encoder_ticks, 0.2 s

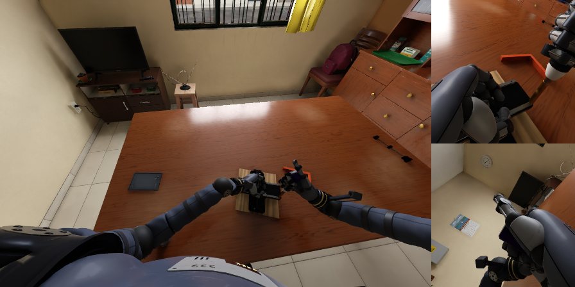R joints 57 64 -114 95 37 69 112, 378 -179 227, -33 90 27, 94 32 9, 0, tips 67 96 78, 21 33 76, 5 29 65, -11 27 59, -27 35 69. L joints 9 7 -47 95 31 -38 43, 404 -162 70, -21 -76 -62, -96 26 0, 3, tips 17 -34 106, 18 -60 108, 6 -43 74, -10 -40 66, -21 -39 60. Torso joints 747. Base. Head 9 50. Camera 126 12 693, 63 10 -77, 16 -99 0
2696,2778,756,3128,2470,2834,3323,0,67,96,78,21,33,76,5,29,65,-11,27,59,-27,35,69,2150,2127,1510,3134,2398,1612,2532,3,17,-34,106,18,-60,108,6,-43,74,-10,-40,66,-21,-39,60,747,0,0,2048,2154,2617

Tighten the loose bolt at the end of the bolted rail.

2698,2782,756,3136,2468,2829,3322,0,64,95,79,21,33,70,5,31,60,-12,29,55,-27,36,66,2150,2127,1510,3135,2398,1612,2532,3,17,-34,106,18,-60,108,6,-44,73,-10,-40,66,-21,-39,60,747,0,0,2048,2153,2617
